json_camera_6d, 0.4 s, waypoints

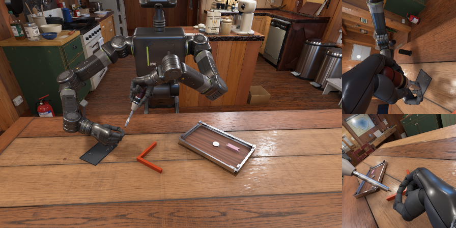R -207 82 885, 78 6 63, 53 46 -71, 0, tips 18 40 107, 19 51 107, 6 43 70, -10 41 63, -21 40 57. L -145 -53 851, -44 87 22, 68 49 -55, 28, tips 15 -24 124, 23 -67 125, 7 -67 125, -10 -43 56, -22 -42 51. Base. Camera 658, 0 -84 -54
{"right": {"position": [-0.207, 0.082, 0.885], "rotation": [0.334, -0.885, -0.324, 0.534, 0.461, -0.709], "gripper": 0.000, "thumb": [0.018, 0.040, 0.107], "index": [0.019, 0.051, 0.107], "middle": [0.006, 0.043, 0.070], "ring": [-0.010, 0.041, 0.063], "little": [-0.021, 0.040, 0.057]}, "left": {"position": [-0.145, -0.053, 0.851], "rotation": [0.585, 0.093, 0.806, 0.680, 0.486, -0.549], "gripper": 0.028, "thumb": [0.015, -0.024, 0.124], "index": [0.023, -0.067, 0.125], "middle": [0.007, -0.067, 0.125], "ring": [-0.010, -0.043, 0.056], "little": [-0.022, -0.042, 0.051]}, "base": [0.000, 0.000, 0.000]}

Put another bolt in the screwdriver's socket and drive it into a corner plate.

{"right": {"position": [-0.175, 0.073, 0.904], "rotation": [0.412, -0.879, -0.239, 0.552, 0.449, -0.702], "gripper": 0.000, "thumb": [0.018, 0.034, 0.106], "index": [0.018, 0.060, 0.108], "middle": [0.006, 0.043, 0.072], "ring": [-0.010, 0.041, 0.065], "little": [-0.021, 0.040, 0.059]}, "left": {"position": [-0.111, -0.058, 0.862], "rotation": [0.572, 0.028, 0.820, 0.717, 0.467, -0.517], "gripper": 0.012, "thumb": [0.017, -0.055, 0.113], "index": [0.021, -0.050, 0.119], "middle": [0.006, -0.056, 0.121], "ring": [-0.010, -0.043, 0.056], "little": [-0.022, -0.042, 0.051]}, "base": [0.000, 0.000, 0.000]}
